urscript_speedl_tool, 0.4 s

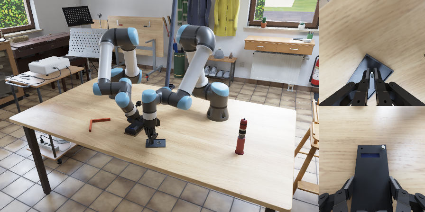R -146 787 1386, 27 82 51, 89 0 -46, 71. L -65 788 1179, 0 100 1, -54 0 84, 8. Camera 819, -1 44 90, 100 2 0

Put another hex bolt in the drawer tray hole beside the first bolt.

speedl(in_tool([0.000, 0.000, 0.000, 0.00, 0.00, 0.00]), a=5) # right
rq_move(76) # right
speedl(in_tool([-0.001, -0.002, 0.004, 0.00, 0.00, 0.00]), a=5) # left
rq_move(235) # left
